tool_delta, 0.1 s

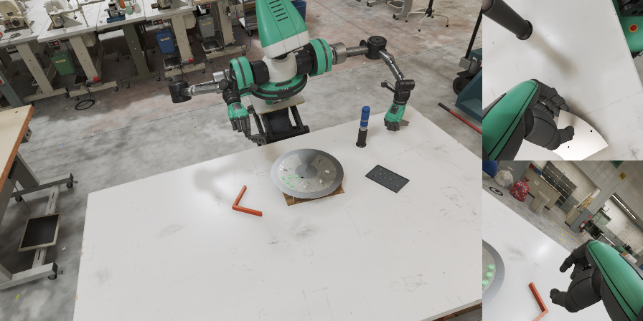R -75 793 1058, 12 91 -40, 24 -42 -88, 18, tips 15 24 124, 15 70 125, 6 43 74, -10 40 66, -21 39 60. L 635 1042 1365, 40 87 29, 71 -49 50, 24, tips 15 -27 124, 21 -66 125, 4 -66 125, -12 -67 122, -27 -69 109. Base. Camera 1064, -8 66 75, 99 13 0

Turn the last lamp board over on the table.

R501500500500500500499t500501500i500499500m500501500r500500500l500500500 L500500502500500500491t500495500i500504500m500505500r500505500l500505500 B500500500
